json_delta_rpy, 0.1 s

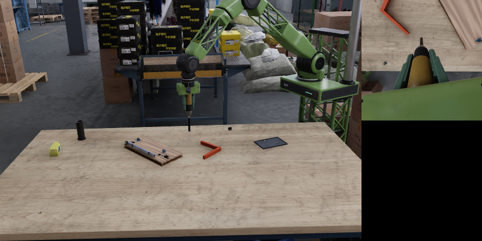R 965 99 203, -1 -2 -100, 98 -18 0, 34. Base. Camera 1754 1712 845, -39 -85 -37, -90 43 -3

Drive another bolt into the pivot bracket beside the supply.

{"arm": {"grip": 0.23}, "base": {"forward": 24.7, "left": -13.4, "turn_left": 1.2}}
